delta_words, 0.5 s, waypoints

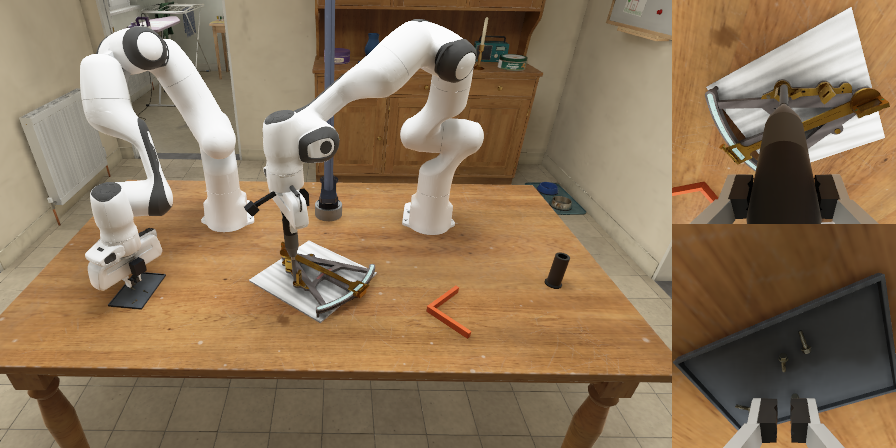R -557 779 946, 0 100 0, 51 0 86, 8. L -113 593 958, 4 100 -1, -42 3 91, 37. Camera 822, 1 53 85, 100 -1 0

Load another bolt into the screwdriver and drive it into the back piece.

R open 1 L down 5 close 10
